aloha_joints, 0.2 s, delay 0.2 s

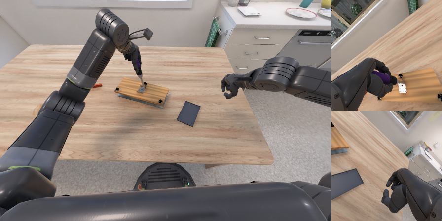R joints 112 76 -110 129 59 -64 61, 433 -299 162, -1 0 -100, 100 0 -1, 1, tips 17 35 106, 18 59 107, 6 43 74, -10 40 66, -21 39 60. L joints 71 19 -44 88 38 -99 42, 593 104 205, -8 -3 -100, -100 2 8, 23, tips 15 -26 124, 24 -64 125, 6 -65 125, -10 -43 56, -22 -42 51. Torso joints 245. Base. Head -3 53. Camera 107 -6 559, 53 -3 -85, -6 -100 0
[1.239, 0.340, -0.769, 1.542, 0.672, -1.721, 0.725, 0.24, 0.015, -0.026, 0.124, 0.024, -0.064, 0.125, 0.006, -0.065, 0.125, -0.010, -0.043, 0.056, -0.022, -0.042, 0.051, 1.954, 1.335, -1.914, 2.256, 1.037, -1.124, 1.062, 0.01, 0.017, 0.035, 0.106, 0.018, 0.059, 0.107, 0.006, 0.043, 0.074, -0.010, 0.040, 0.066, -0.021, 0.039, 0.060, 0.245, 0.000, 0.000, 0.000, -0.059, 0.922]

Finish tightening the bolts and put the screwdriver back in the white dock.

[1.199, 0.385, -0.648, 1.463, 0.804, -1.656, 0.661, 0.08, 0.012, -0.049, 0.117, 0.021, -0.052, 0.121, 0.006, -0.053, 0.120, -0.010, -0.042, 0.056, -0.021, -0.042, 0.051, 1.954, 1.335, -1.914, 2.256, 1.037, -1.125, 1.062, 0.01, 0.018, 0.035, 0.106, 0.018, 0.059, 0.107, 0.006, 0.043, 0.073, -0.010, 0.040, 0.065, -0.021, 0.039, 0.060, 0.245, 0.000, 0.000, 0.000, -0.059, 0.922]
